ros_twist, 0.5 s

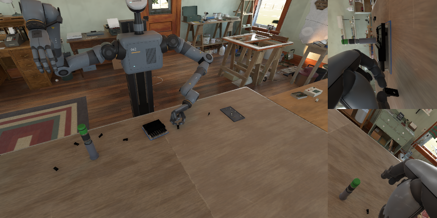R 375 -475 467, 0 0 -100, 100 0 0, 96, tips 17 -13 122, 29 106 123, 6 107 125, -18 107 121. L 525 68 33, 74 -31 -60, 27 95 -15, 0, tips 17 -34 107, 25 -56 110, 6 -45 63, -14 -43 56. Base. Camera 1181 -288 722, -74 30 -60, 38 92 -2

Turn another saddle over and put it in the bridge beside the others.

right_twist: {linear: {x: 0.000, y: 0.000, z: 0.000}, angular: {x: 0.00, y: 0.00, z: 0.00}}
right_gripper: {position: 0.096}
right_thumb: {thumb_x: 0.000, thumb_y: 0.000, thumb_z: 0.000}
right_index: {index_x: 0.000, index_y: 0.000, index_z: 0.000}
right_middle: {middle_x: 0.000, middle_y: 0.000, middle_z: 0.000}
right_ring: {ring_x: 0.000, ring_y: 0.000, ring_z: 0.000}
left_twist: {linear: {x: -0.001, y: 0.000, z: -0.009}, angular: {x: 0.00, y: 0.00, z: 0.00}}
left_gripper: {position: 0.000}
left_thumb: {thumb_x: -0.001, thumb_y: 0.002, thumb_z: 0.002}
left_index: {index_x: 0.000, index_y: 0.000, index_z: 0.000}
left_middle: {middle_x: 0.000, middle_y: 0.000, middle_z: 0.000}
left_ring: {ring_x: 0.000, ring_y: 0.000, ring_z: 0.000}
cmd_vel: {linear: {x: 0.000, y: 0.000}, angular: {z: 0.000}}
